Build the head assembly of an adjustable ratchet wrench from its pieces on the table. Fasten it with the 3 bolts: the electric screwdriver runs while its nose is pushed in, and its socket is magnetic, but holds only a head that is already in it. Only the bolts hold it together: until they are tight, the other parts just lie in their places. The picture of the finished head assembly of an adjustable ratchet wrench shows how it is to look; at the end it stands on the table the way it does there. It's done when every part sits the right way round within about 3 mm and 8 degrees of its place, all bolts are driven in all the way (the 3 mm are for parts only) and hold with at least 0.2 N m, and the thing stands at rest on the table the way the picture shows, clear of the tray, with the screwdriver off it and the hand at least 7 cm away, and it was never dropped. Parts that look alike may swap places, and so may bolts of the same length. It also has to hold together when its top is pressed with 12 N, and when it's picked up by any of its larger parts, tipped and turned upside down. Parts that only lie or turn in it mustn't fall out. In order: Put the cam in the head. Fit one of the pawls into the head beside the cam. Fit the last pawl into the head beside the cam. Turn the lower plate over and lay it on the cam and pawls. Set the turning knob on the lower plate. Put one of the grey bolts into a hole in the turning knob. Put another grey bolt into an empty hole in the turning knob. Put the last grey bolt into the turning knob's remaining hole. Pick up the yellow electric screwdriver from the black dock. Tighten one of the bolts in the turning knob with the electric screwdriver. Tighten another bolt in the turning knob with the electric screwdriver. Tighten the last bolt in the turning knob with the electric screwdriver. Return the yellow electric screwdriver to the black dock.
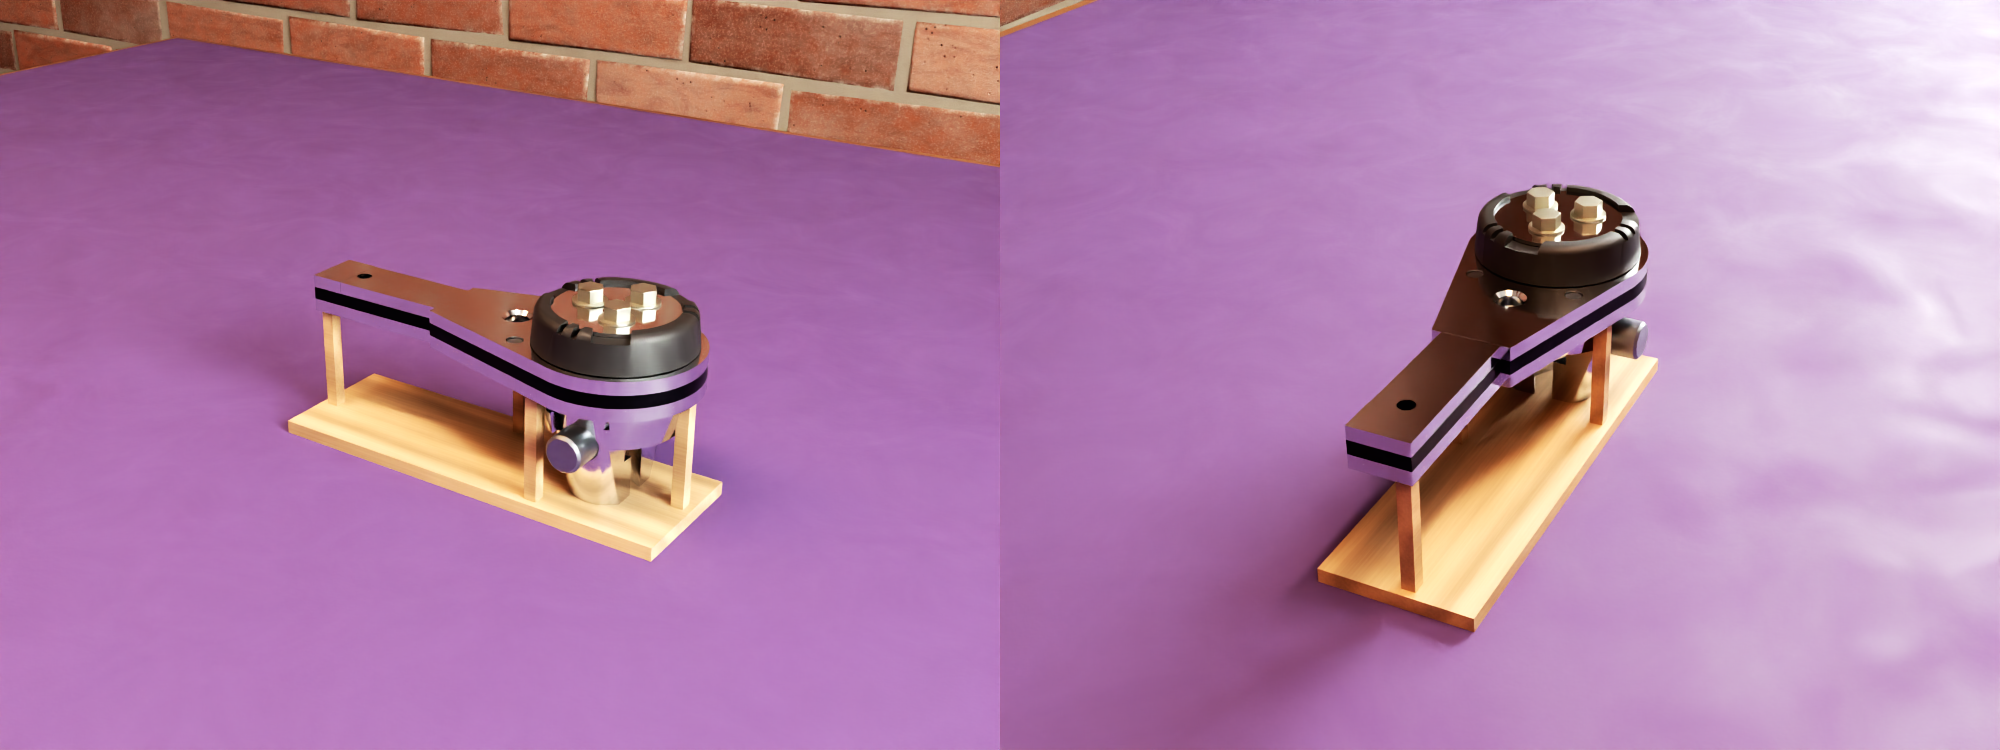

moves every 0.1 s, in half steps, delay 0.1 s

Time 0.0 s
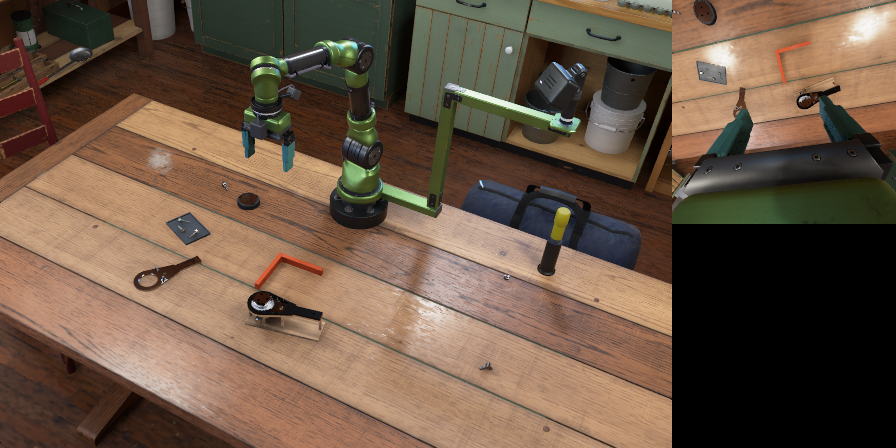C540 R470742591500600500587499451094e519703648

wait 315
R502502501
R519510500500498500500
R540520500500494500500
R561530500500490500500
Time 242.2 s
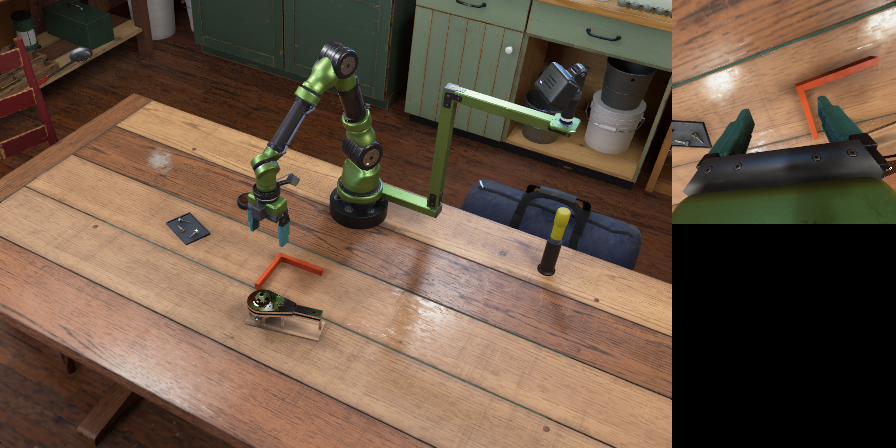C540 R467815610502600501577499436090e510705646

R477504570501558502500
R477504570501558502500
R477506570501556502500
R475508568501556502500
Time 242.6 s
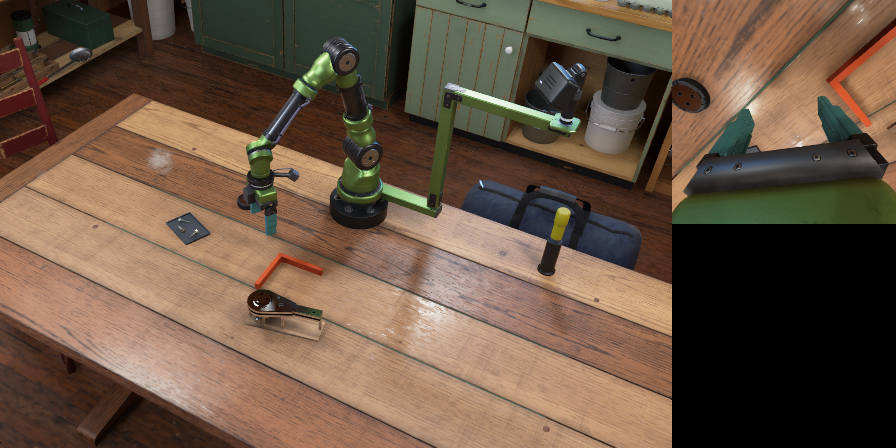C540 R462816625501600501542500409090e511704650

R475508568500558500500
R477506570500558500500
R479506569501558502500
R477508570501558502500
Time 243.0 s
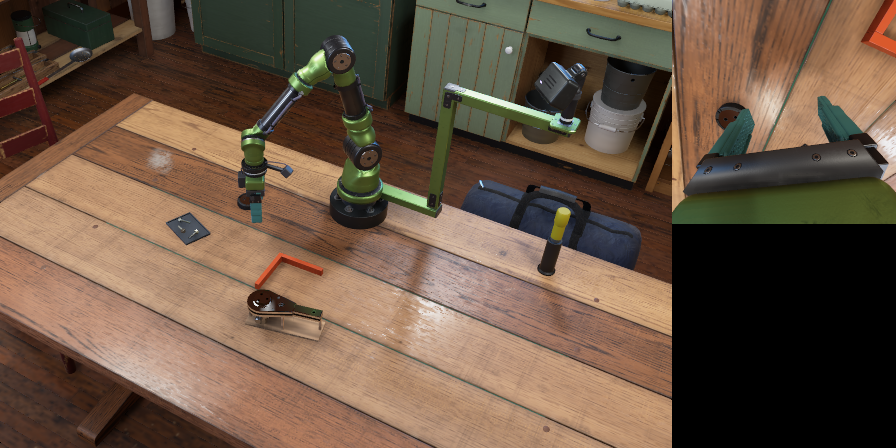C540 R456818642501600500494500400090e509704653

R476510572501558502500
R477506568501554502500
R482504558500550500500
R484504549500546500500
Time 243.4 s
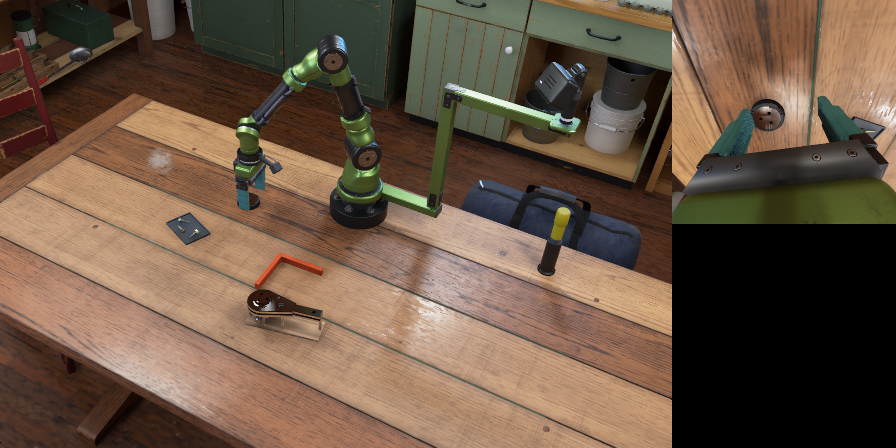C540 R452819655500600500459500409090e506705654

R482506543500540500500
R484512536501532502500
R490518528501526502500e478508509
R495526518500516500500
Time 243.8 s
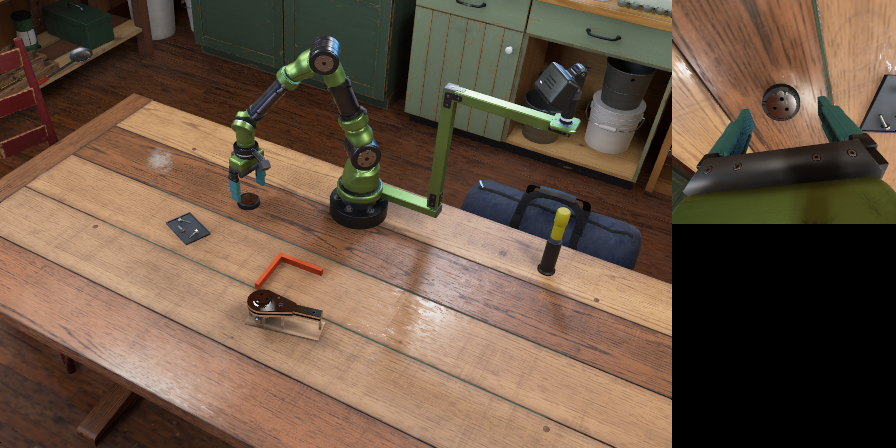C540 R448822664500600500434500425090e500707655

R497528509500506500500
R499518502
hold
hold
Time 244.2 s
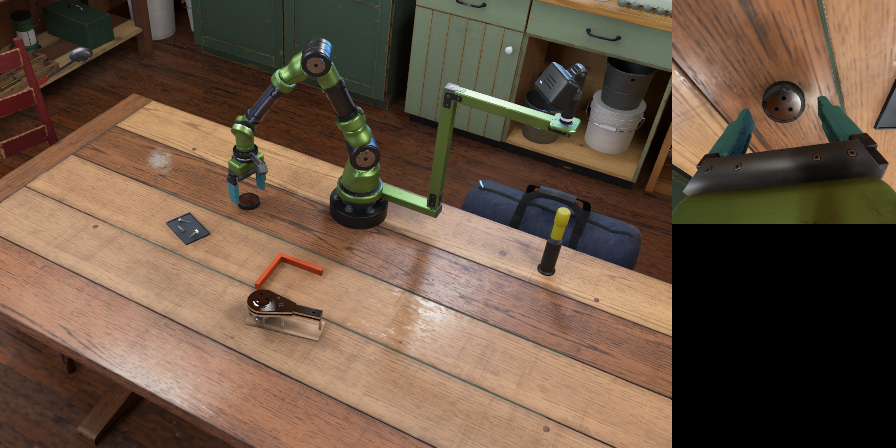C540 R448825666500600500431500427090e497709656

hold
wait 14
R500504500
R500512500500504500500
R500518500
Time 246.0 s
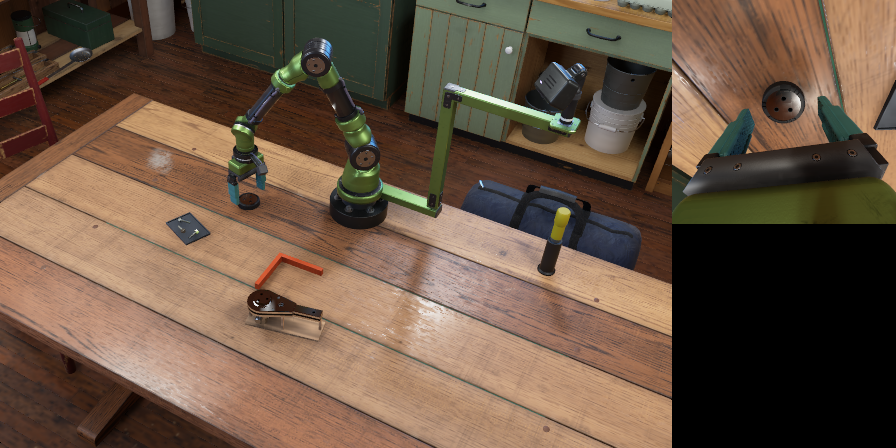C540 R448827666500600500431500428090e496709656

R500522500500504500500
R502524499
R502520501
R502514501
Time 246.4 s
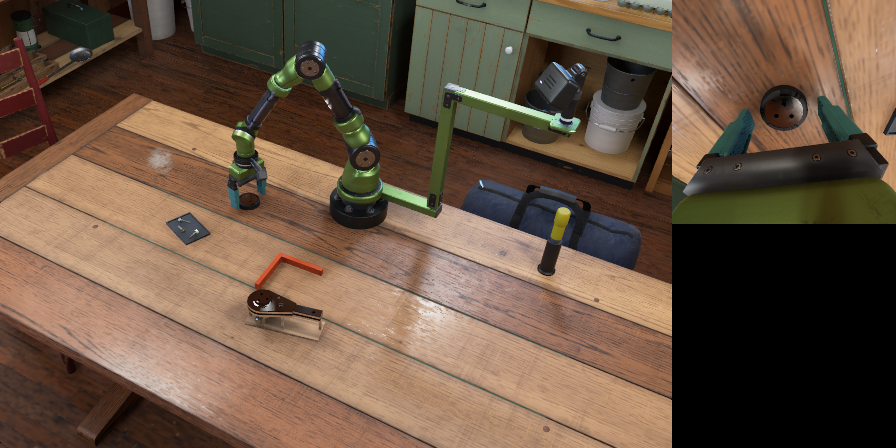C540 R448831666500600500430500429090e493710655

hold
R500502500
R500500500500500500460
R500500500500500500460
R500500500500500500460
hold
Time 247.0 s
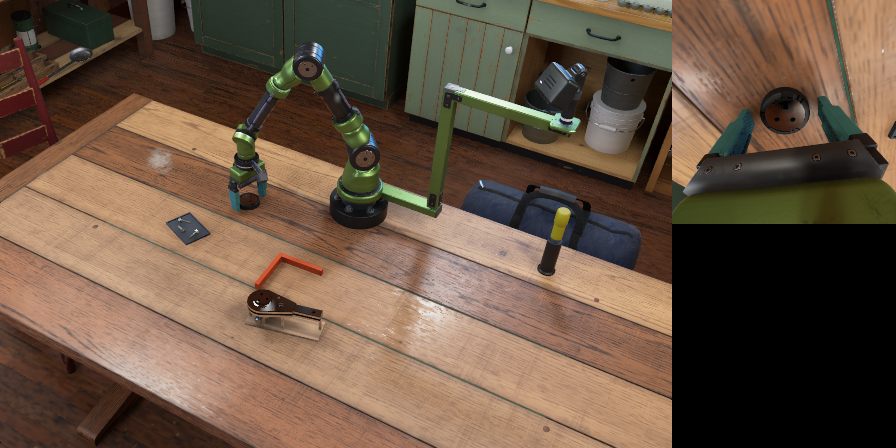C540 R448832666500600500430500429090e492711655

hold
R500500500500500500460
R500500500500500500460
R500500500500500500490
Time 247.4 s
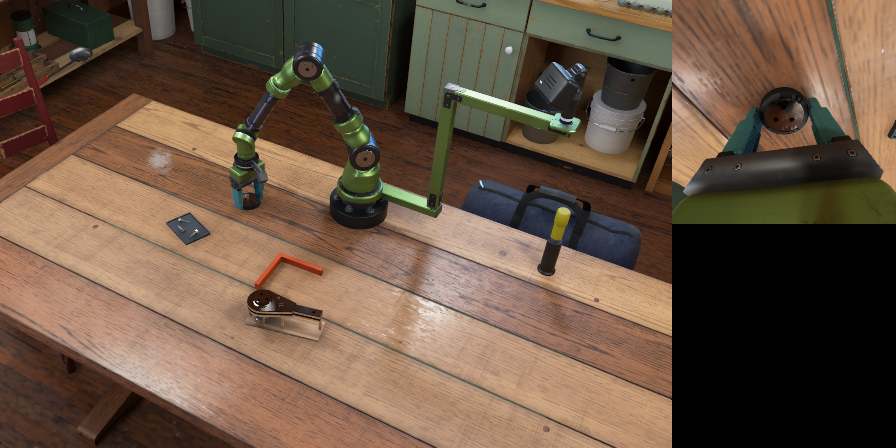C540 R448832666500600500430500429066e492711655

R500500500500500500490
R500500500500500500490
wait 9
R500494500
R500482500
R500470500
R500464500
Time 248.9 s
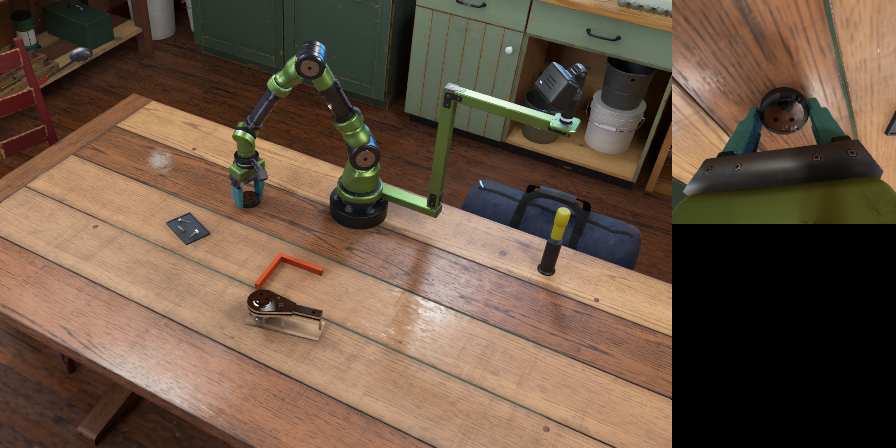C540 R448830666500600500430500429066e493710655

R498464499
R498468499
R499478498
hold
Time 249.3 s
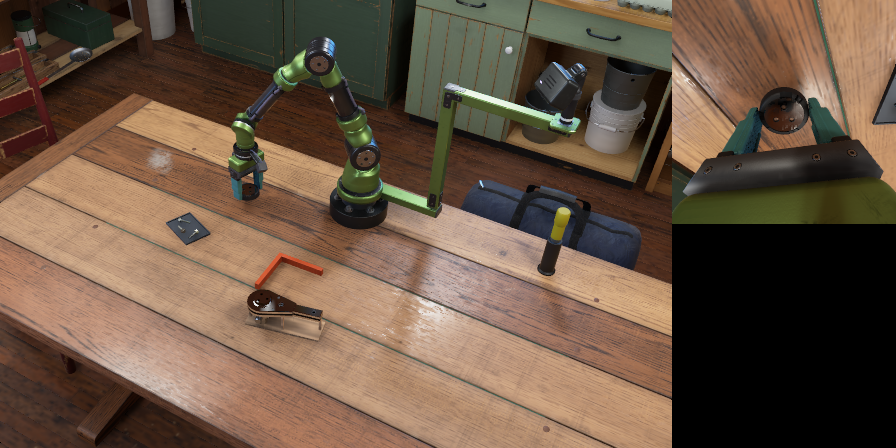C540 R448822666500600500430500429066e500707656

R500498500
hold
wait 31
R500498494500498500500
R503496476500496500500
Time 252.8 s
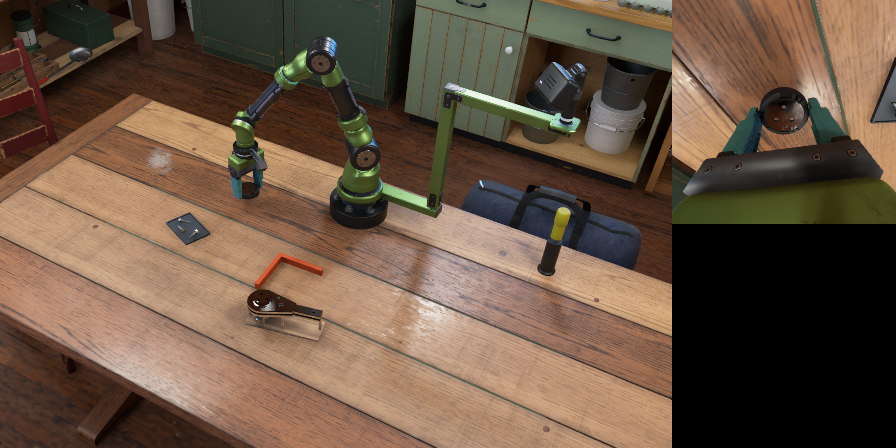C540 R448822666500600500430500429066e500707656

R506492456500492500500
R507488433500488500500
R510486415500486500500
R515486404500484500500
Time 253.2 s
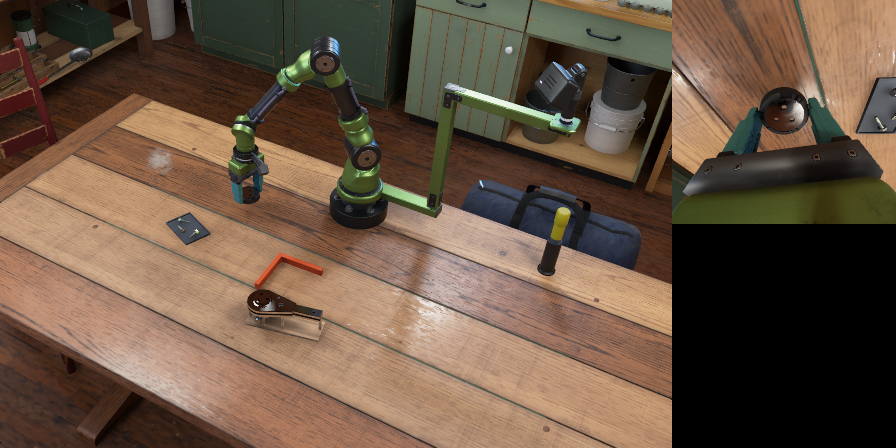C540 R449820656500600500434500425066e502706653

R517486399500482500500
R516486401500482500500
R516486403498482501500
R515484399498482501500
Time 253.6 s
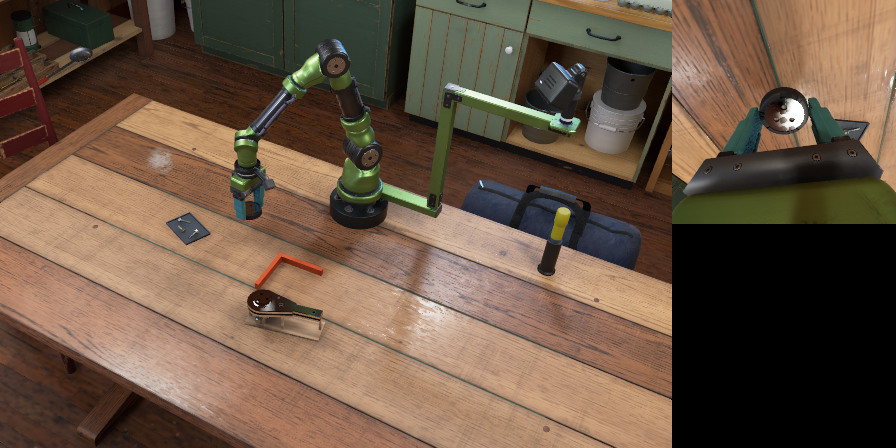C540 R453817633500600500445500416066e507706648

R517484397500482500500
R519486398500482500500
R521488397498482501500
R521486397498482501500
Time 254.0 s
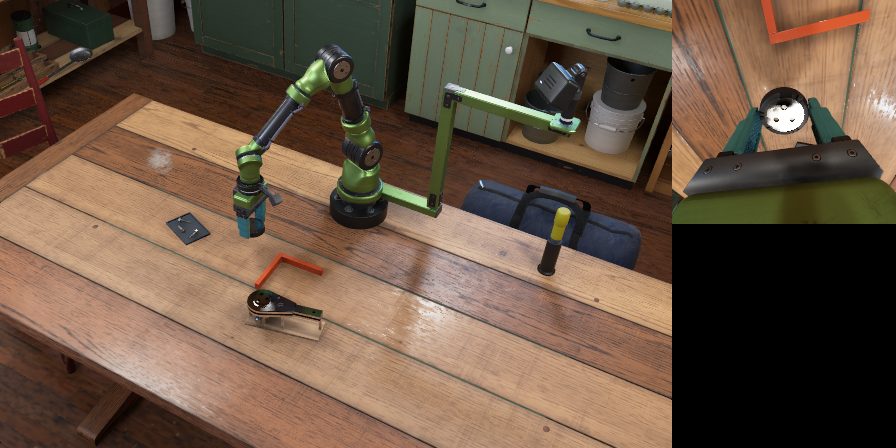C540 R456814613500600500456500410066e507706643

R520486396500484500500
R519486398500484500500
R516486401500482500500
R516486401498482501500
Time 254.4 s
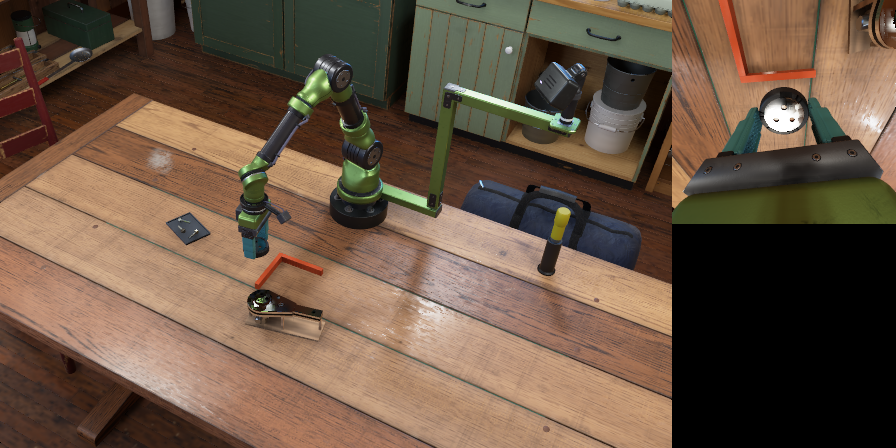C540 R460811591499600500467500405066e506709635

R516486401498482501500
R515486399500482500500
R513486404500484500500
R512490417498486501500
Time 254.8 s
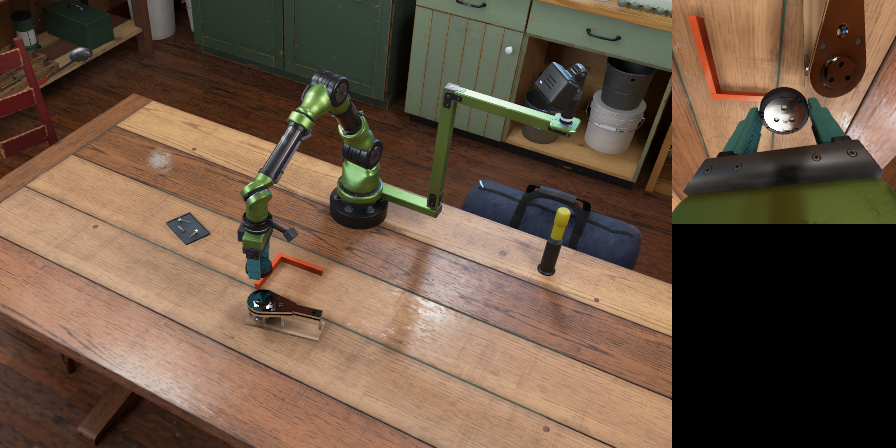C540 R464808567499600500482500402066e504716622

R511496432498488501500
R508504445500490500500
R505510461500492500500
R503516476e488516487
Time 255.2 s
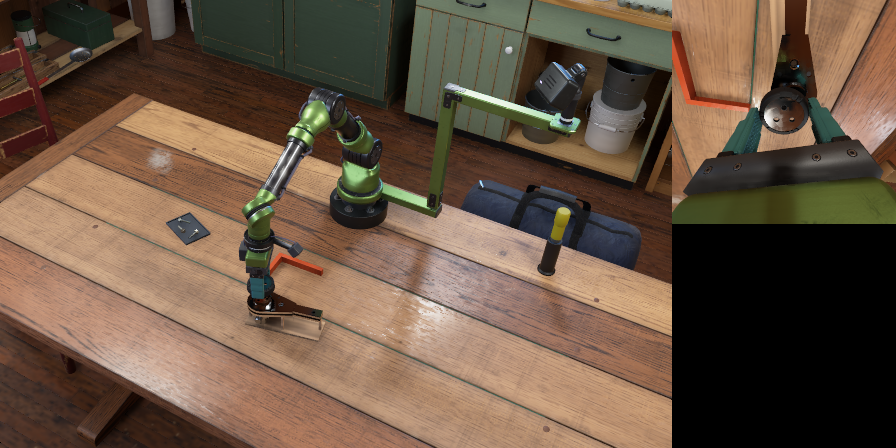C540 R466808553499600500490500400066e502722615

R501518489
hold
R500504500
hold
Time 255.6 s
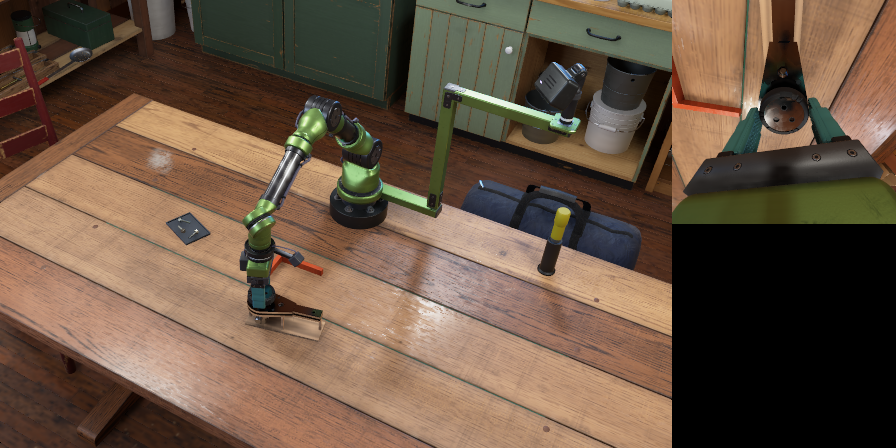C540 R467811551499600500492500400066e501723614

hold
hold
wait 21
R501502502506500498500
R502504501511500497500
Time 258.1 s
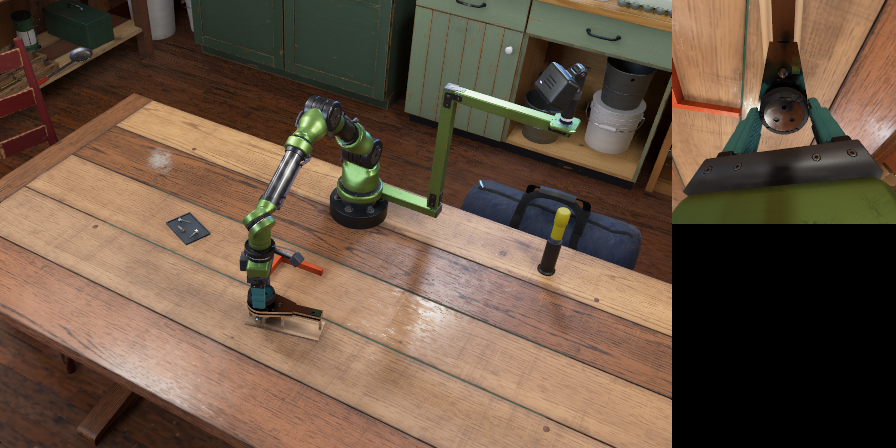C540 R467811551499600500491500400066e501723614

R502506499511500497500
R501506498510500497500
R500506500
hold
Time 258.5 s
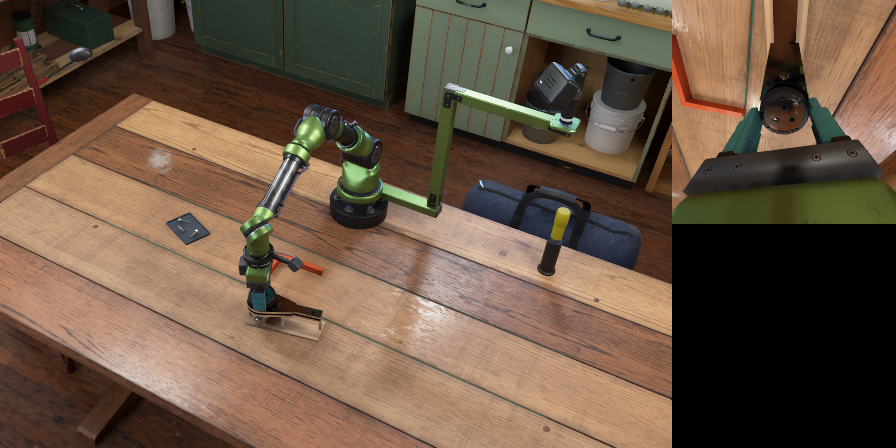C540 R467812551502600508492508401066e500727610

hold
hold
R501500502498500501500
R501502502496500501500
R501502502492500502500
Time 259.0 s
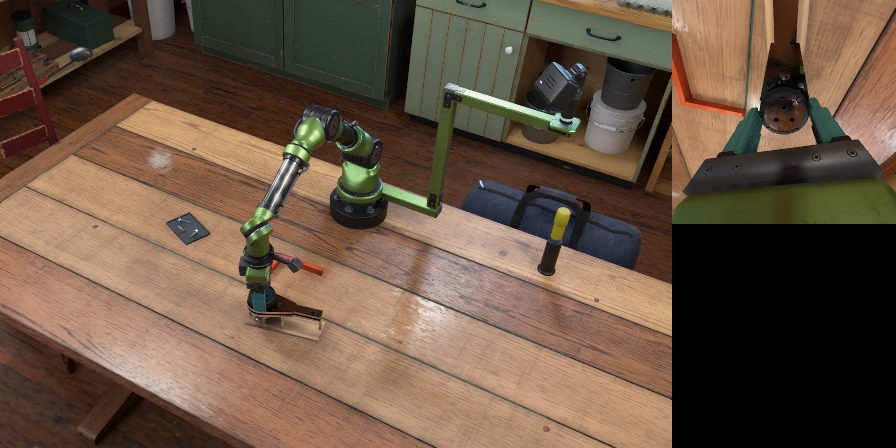C540 R467813551502600508492508401066e500726610

R501502502492500502500
R499502502492502502500
R500504500494500502500
hold
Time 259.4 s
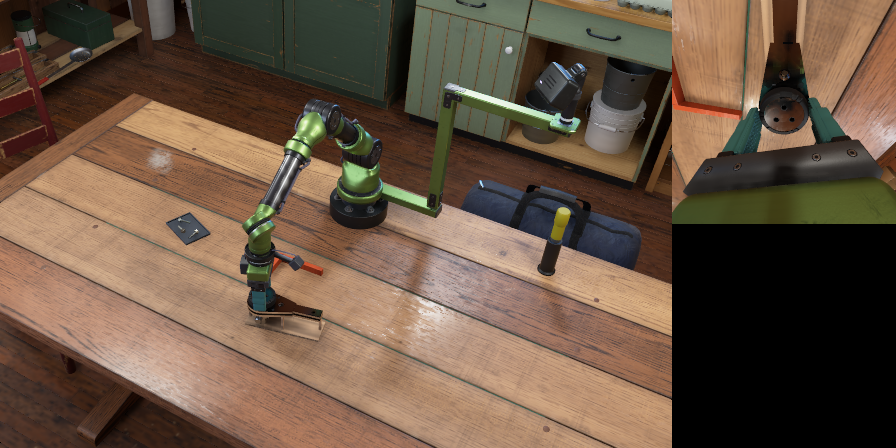C540 R467813551500600502491502400066e500724613

hold
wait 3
R500502500
R500504500
R500506500
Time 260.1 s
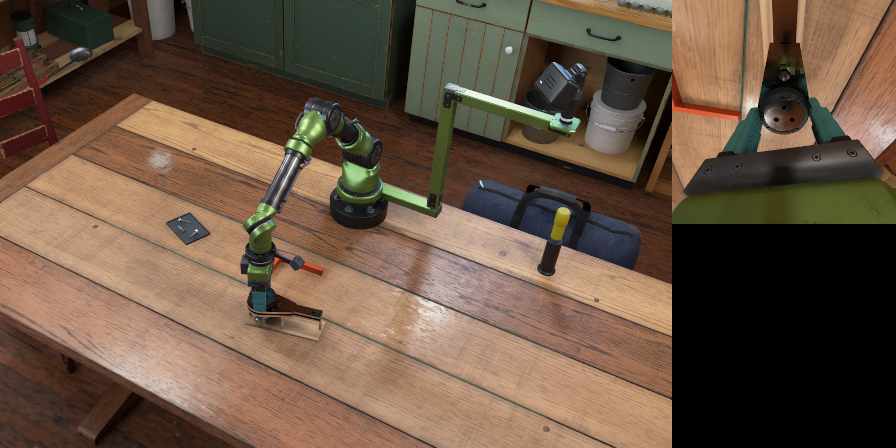C540 R467814551500600501491501400066e500724613

hold
R501504502
R499504502500500500516
hold
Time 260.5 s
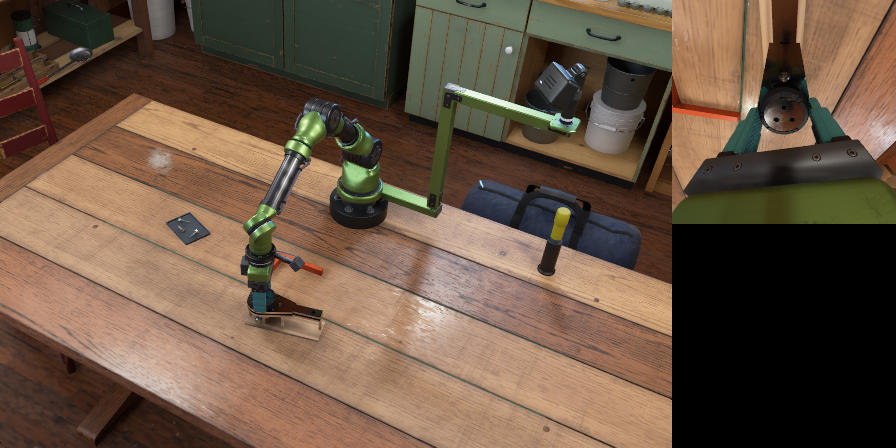C540 R467815551500600500491500400066e500724613

R499504502500500500500
hold
hold
hold
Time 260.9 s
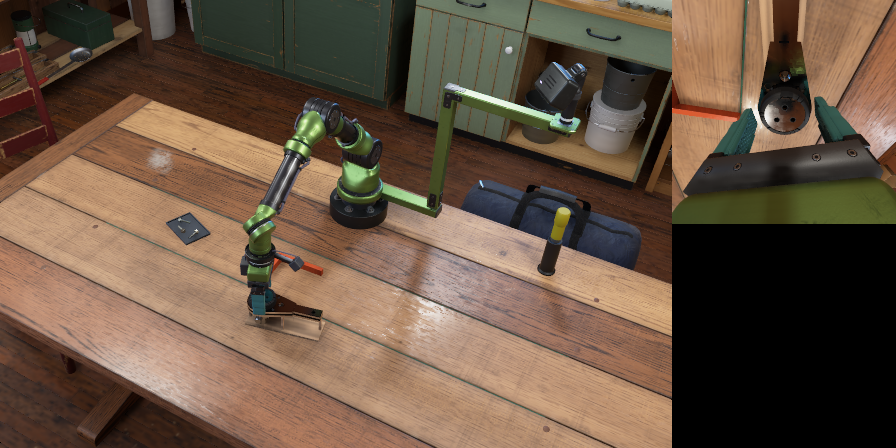C540 R467815551500600500491500400082e500724613

R500500500
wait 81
R500494500
R501478502500502500500
R496466507500508500500
R486468517500520500500
